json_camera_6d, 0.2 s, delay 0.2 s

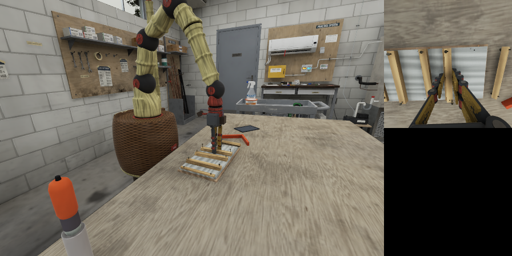R 114 98 838, 4 96 29, 49 -27 83, 22. Base. Camera 1141, -3 -95 -29
{"arm": {"position": [0.114, 0.098, 0.838], "rotation": [-0.870, -0.105, 0.481, 0.491, -0.270, 0.828], "gripper": 0.022}, "base": [0.000, 0.000, 0.000]}

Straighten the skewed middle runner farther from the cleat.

{"arm": {"position": [0.114, 0.100, 0.839], "rotation": [-0.870, -0.106, 0.482, 0.491, -0.270, 0.828], "gripper": 0.017}, "base": [0.000, 0.000, 0.000]}
